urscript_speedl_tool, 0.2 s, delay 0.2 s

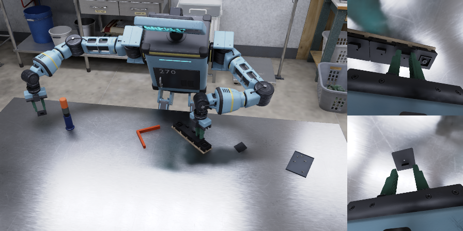R -767 1091 1473, 0 100 0, 91 0 40, 34. L 134 1084 1233, 2 100 -1, 61 -2 -79, 19. Base. Camera 1133, 0 61 79, 100 0 0

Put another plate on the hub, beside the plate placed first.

speedl(in_tool([0.000, 0.000, 0.000, 0.00, 0.00, 0.00]), a=5) # right
rq_move(176) # right
speedl(in_tool([0.000, 0.000, -0.015, 0.00, 0.00, 0.00]), a=5) # left
rq_move(181) # left
set_base([0.000, 0.000, 0.00])
